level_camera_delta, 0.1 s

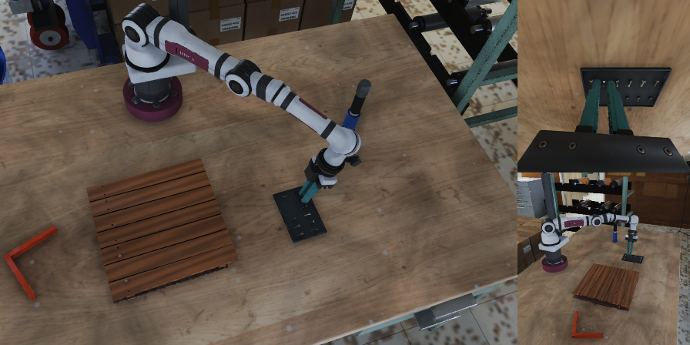R 222 1182 664, -23 97 -6, 25 0 -97, 11. Camera 1210, 7 85 52, 100 -8 0

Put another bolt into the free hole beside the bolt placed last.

R499506499
